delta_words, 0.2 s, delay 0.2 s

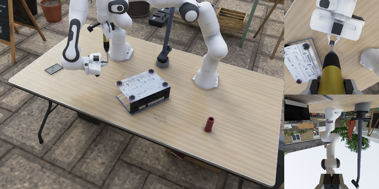R -191 1037 1420, 100 0 9, -9 0 100, 3. L -183 835 1421, 0 100 0, -34 0 94, 37. Camera 1215, 3 68 73, 100 -5 0

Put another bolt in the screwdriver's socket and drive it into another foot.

R up 2 tipaway 0 open 3 L right 3 down 1 close 37
